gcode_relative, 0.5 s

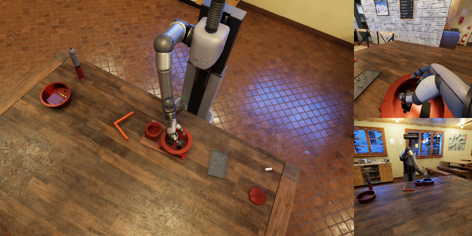R 503 109 108, -3 72 -70, 100 6 2, 30, tips 13 10 105, 13 68 105, 5 37 62, -9 34 55. Base. Camera 1025 240 1168, -50 -17 -85, -47 88 10

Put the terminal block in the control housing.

G91 G1 X0.3 Y-1.6 Z29.6 A0.0 B0.0 C0.0 S29.8
